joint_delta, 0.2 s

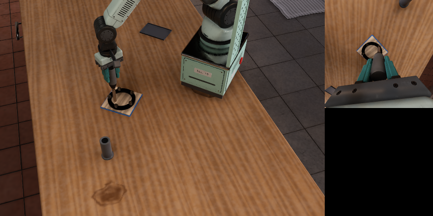R joints -60 36 -11 105 10 39 69, 298 343 962, 0 0 -100, 44 90 0, 34. Camera -339 1163 1928, 30 -59 -75, -89 -45 0

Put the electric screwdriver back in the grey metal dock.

R480474491473490554523466
